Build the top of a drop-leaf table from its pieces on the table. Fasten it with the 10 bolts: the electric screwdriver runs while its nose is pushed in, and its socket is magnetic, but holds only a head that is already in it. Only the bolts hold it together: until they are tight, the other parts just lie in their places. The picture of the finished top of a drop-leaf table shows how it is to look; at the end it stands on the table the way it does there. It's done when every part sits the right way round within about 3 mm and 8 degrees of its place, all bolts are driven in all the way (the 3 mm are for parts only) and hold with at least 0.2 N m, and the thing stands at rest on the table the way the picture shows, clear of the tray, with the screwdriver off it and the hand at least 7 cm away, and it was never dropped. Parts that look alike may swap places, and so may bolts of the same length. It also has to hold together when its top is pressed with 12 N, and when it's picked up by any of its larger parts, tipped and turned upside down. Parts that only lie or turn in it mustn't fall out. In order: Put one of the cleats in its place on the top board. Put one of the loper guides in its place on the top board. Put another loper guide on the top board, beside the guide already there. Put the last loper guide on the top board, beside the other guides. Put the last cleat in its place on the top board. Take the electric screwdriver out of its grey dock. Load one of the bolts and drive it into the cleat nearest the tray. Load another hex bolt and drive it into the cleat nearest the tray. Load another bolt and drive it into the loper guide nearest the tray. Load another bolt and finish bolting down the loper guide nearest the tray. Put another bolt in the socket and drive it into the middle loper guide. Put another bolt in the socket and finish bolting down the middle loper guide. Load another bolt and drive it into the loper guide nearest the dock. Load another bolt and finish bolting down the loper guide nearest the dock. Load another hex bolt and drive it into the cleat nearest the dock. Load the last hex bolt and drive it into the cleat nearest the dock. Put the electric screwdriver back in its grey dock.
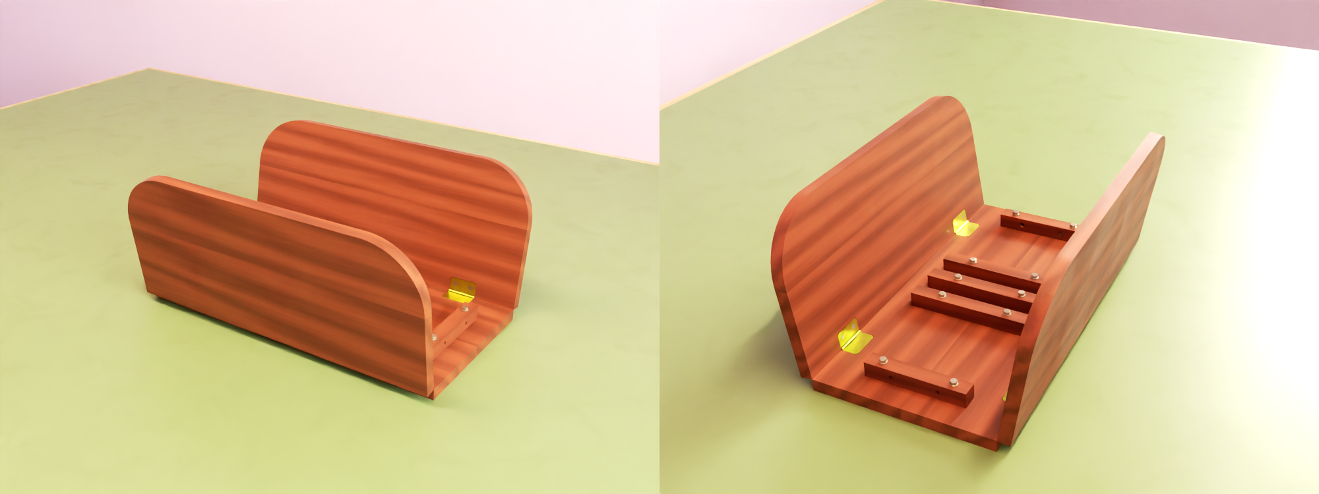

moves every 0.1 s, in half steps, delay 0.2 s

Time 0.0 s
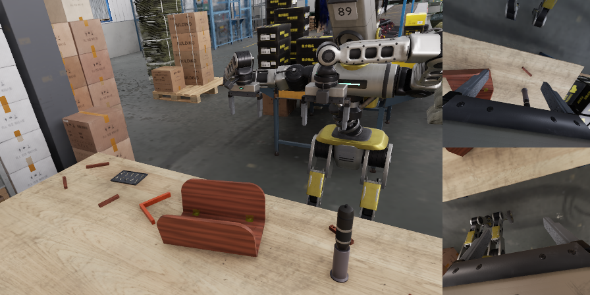C526 R514603536500600500415500552110e505580600 L570593466500600500585500448110e641540452

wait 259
B500500497
R499500507500502500500 L495500504500502500500 B500500490
R498500516500504500500 L489500509500504500500 B500500481
R497500525500506500500 L482500514500506500500 B500500471
R498500531500508500500 L479500517500508500500 B500500462
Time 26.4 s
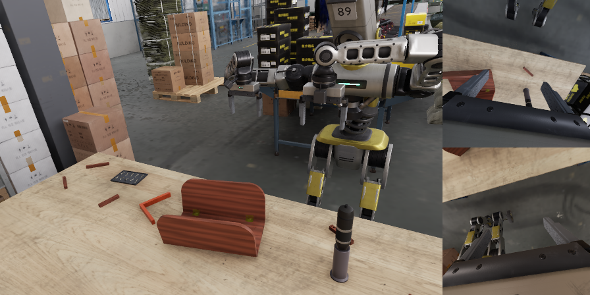C526 R514603539500600500417500555110e506579602 L568594468500600500584500445110e639540452

R500500532500508500500e544446551 L478500520500508500500 B500500454
R502500532500508500500e540464540 L480500519500508500500 B500500446
R501498530500508500500 L482500518500508500500 B500500439
R502498525498506501500e534482525 L484500519500506500500 B500500434
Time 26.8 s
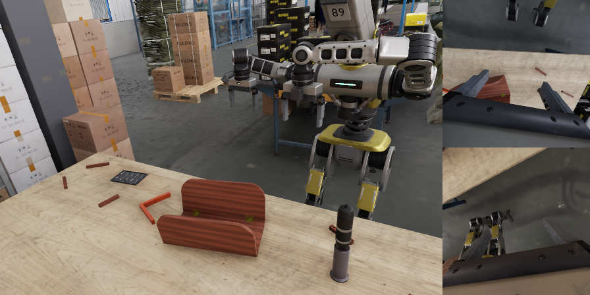C526 R514603559500600500428500569110e521567625 L554594480500600500572500431110e624541454

R505500522500506500500 L488500518500506500500 B500500429
R506500519 L491500515500506500500 B500500425
R507500517500504500500e522496511 L492500512 B500500422
R505500513500504500500 L496500510499502503500 B500500420
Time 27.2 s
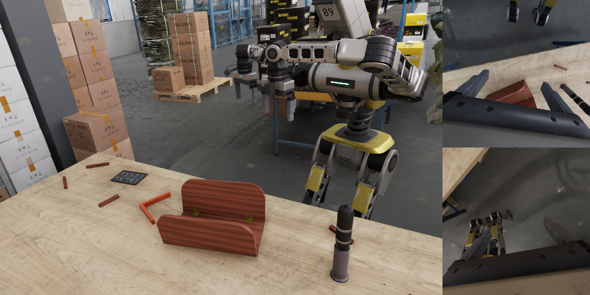C526 R520603588500600500448500585110e547563649 L538593501500600500552500415110e601541460

R504500509 L497500508501502502500 B500500420
L499500503500502500500 B500500421
B500500423
R498500496 L501500497 B500500426
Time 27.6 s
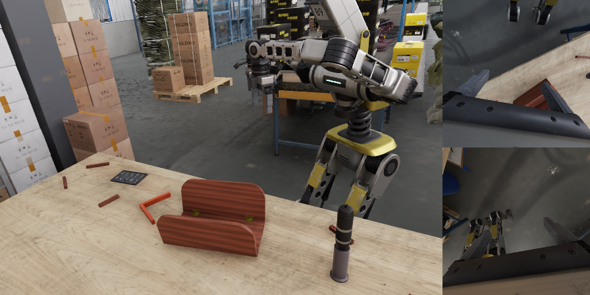C526 R534603615500600500472500596110e577562666 L528593526500600500528500404110e579541471

R495500493500498500500 L501500493500498500500 B500500430
R490500491500496500500 L501500487500496500500 B500500436
R487500488500496500500 L500500483500496500500 B500500442
R485500484500496500500 L499500481500494500500 B500500450
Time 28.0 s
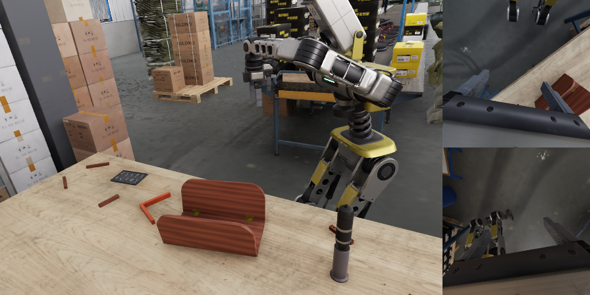C526 R550603633500600500493500600110e604563675 L526593547500600500507500400110e562541483

R482500483500494500500 L500500478500494500500 B500500458
R480500482500492500500 L499500477500494500500 B500500466
R478500483500492500500 L498500475500492500500 B500500475
R475500482500494500500 L498500473500492500500 B500500484
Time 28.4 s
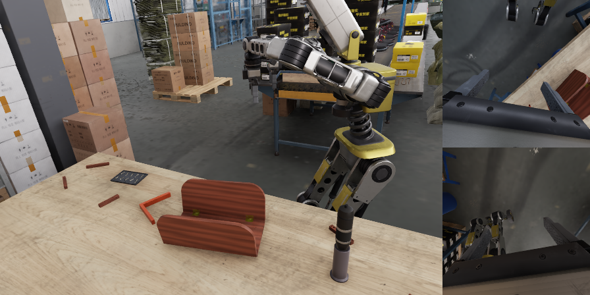C526 R559603641500600500504500600110e618567679 L526593558500600500496500400110e551541491

R475500480502492499500 L499500470500492500500
R475500480502492499500 L500500472500492500500 B507500499
R479500485500494500500e447544498 L497500477502494499500 B520500501
R484502492 L495502487e506496489 B534500500
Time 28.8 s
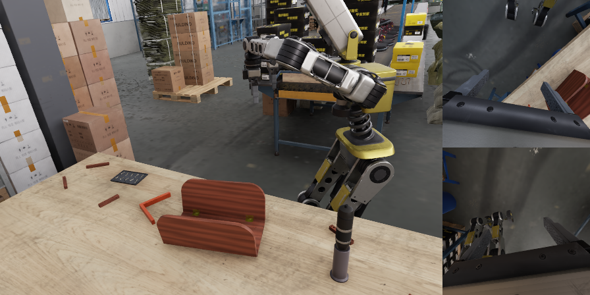C526 R556603639500600500501500600110e608575680 L525593555499600500499500400110e549540487

L493502494499498498500 B546500500
R497500499500498500500e488512498 B554500500
B559500500
B560500499
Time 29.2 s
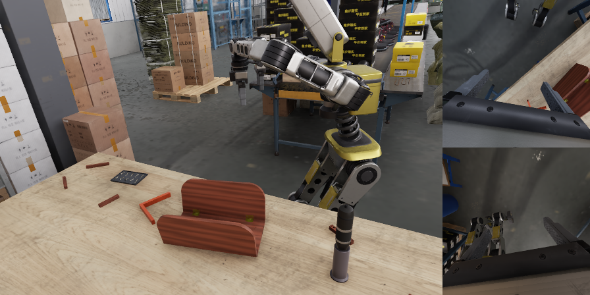C526 R538603637500600500500500600110e591579680 L509593553500600500501500400110e538540486

L500500500 B558500499
B553500500
B544500500
B532500500
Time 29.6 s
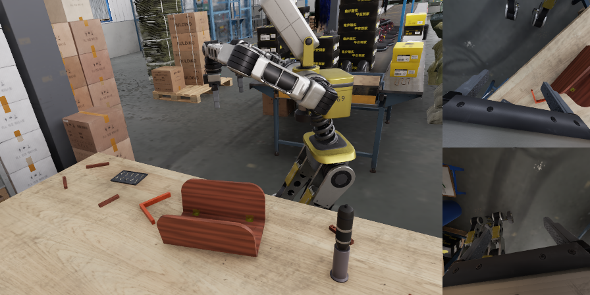C526 R512603637500600500499500600110e564580679 L483593553500600500501500400110e512541486

L504498500 B519500500
hold
hold
hold
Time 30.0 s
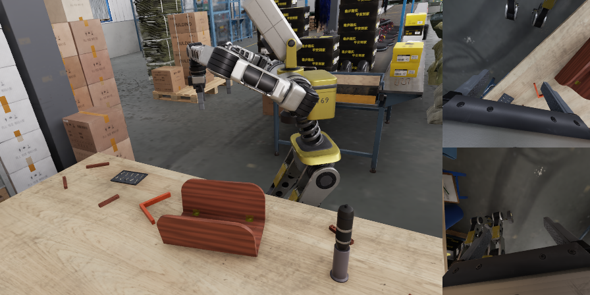C526 R499603637500600500499500600110e549580679 L470594553500600500501500400110e497541486

hold
hold
hold
hold
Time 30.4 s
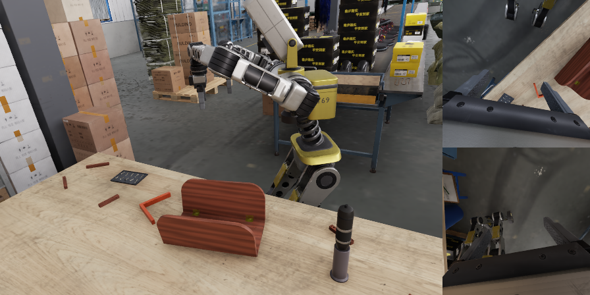C526 R500603637500600500499500600110e550580679 L471593553500600500501500400110e497541486

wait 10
R499500498 L499500498 B500500504
R493500494500498500500e488502498 L499500492500498500500 B502500512
R484500487500494500500e477500496 L500500483500494500500 B503500522
R477500481500492500500e470498495 L498502475500492500500e506500478 B504500531
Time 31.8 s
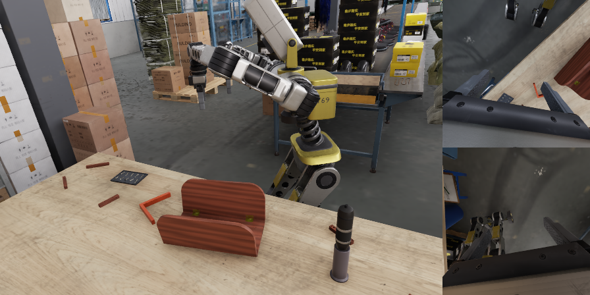C526 R499603636500600500498500600110e549580679 L471593552500600500502500400110e497541485

R478500479500492500500 L501502471500492500500 B505500540
R478496477500492500500e463500489 L504498473500494500500 B507500548
R479498476500492500500 L503498475500494500500e508498477 B508501555
R483502479500494500500e474496489 L503502475500492500500 B509501561
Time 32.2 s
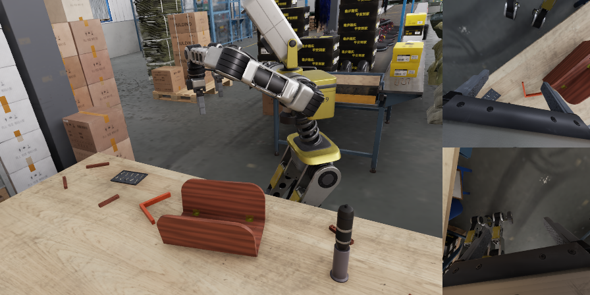C526 R484603624500600500482500598110e529581675 L470593536500600500518500402110e503540474

R485500480500494500500 L505500476500494500500 B509501567
R488498481500494500500 L506498483500494500500 B510500572
R491502484500496500500e485498489 L507502484 B510500575
R492500486501496502500 L504500488500496500500e510506492 B510501578
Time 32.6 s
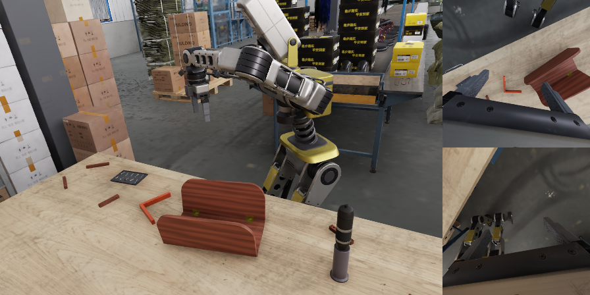C526 R465603600500600500458500591110e497580660 L472593511500600500541500409110e517539458

R497500488e491496493 L505500491500496500500 B511501580
R501498491500498500500 L506498493 B511501580
R498498496 B511501579
B510501577
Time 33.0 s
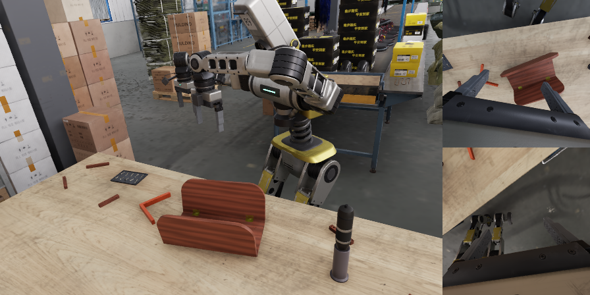C526 R451603569500600500436500577110e466581636 L481593485500600500564500423110e538540445

R502500504 L498500501 B510501574
R501500508500502500500 L495500504500502500500 B510500570
R498500512500504500500 L492500507 B509500565
R498500516498504501500 L489500509500504500500 B508500559
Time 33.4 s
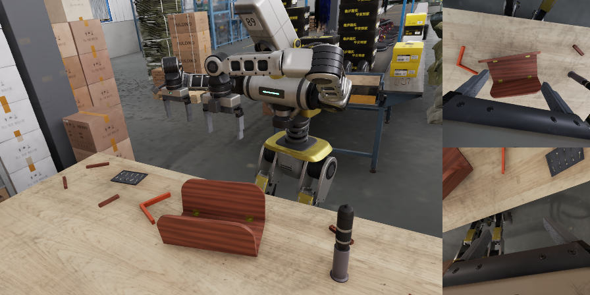C526 R445603540500600500420500560110e444580608 L494593466500600500580500440110e559540439

R501500519498504501500 L487500510500506500500 B507501553
R500500522500506500500 L486500512500506500500 B506501545
R496500523500506500500e506504521 L484500513500506500500 B505500537
R494500528500506500500 L479500513500506500500 B504500528
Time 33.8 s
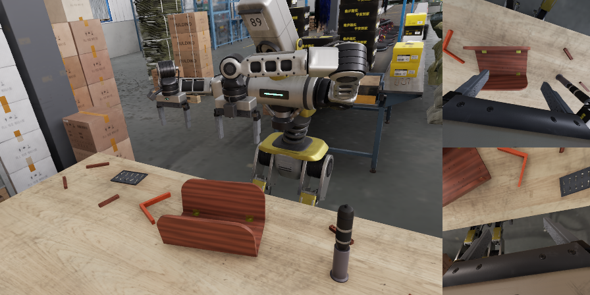C526 R445603521500600499412500548110e433580587 L504593455500600500588500452110e573540439

R493500531500508500500 L476500514500508500500 B503500519
R494498533500508500500e512502534 L476498514500508500500 B501500509
R494500533500508500500 L476500516500508500500e474494511
R494500528500508500500e512498530 L478500515500506500500
